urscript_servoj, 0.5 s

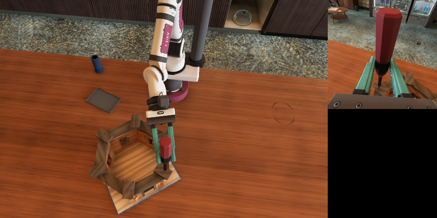R joints 6 3 129 120 29 33, 485 26 319, 87 24 -42, 26 -97 0, 30. Camera 707 46 936, -53 -6 -85, -12 99 0
servoj([0.1130, 0.0552, 2.2526, 2.0943, 0.4976, 0.5823])
rq_move(161)

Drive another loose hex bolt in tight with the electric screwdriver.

servoj([0.1192, 0.0451, 2.2785, 2.1085, 0.5141, 0.5533])
rq_move(254)
